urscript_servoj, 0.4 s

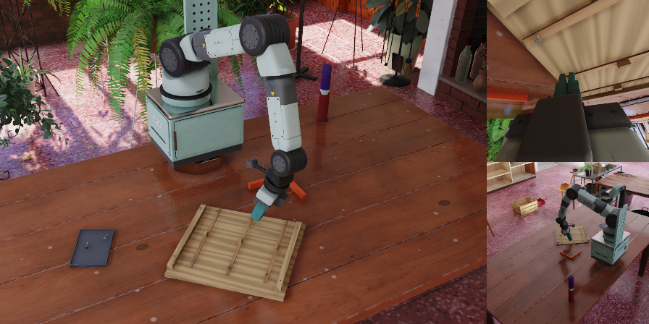R joints -15 59 -8 101 -3 41 -21, 404 0 40, -32 -21 -93, 55 -84 0, 6. Camera 1553 -698 1068, -73 42 -54, 48 88 2
servoj([-0.2611, 1.0340, -0.1361, 1.7578, -0.0459, 0.7140, -0.3619])
rq_move(239)

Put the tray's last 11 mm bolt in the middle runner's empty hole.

servoj([-0.2578, 1.0393, -0.1371, 1.7815, -0.0479, 0.6850, -0.3628])
rq_move(255)
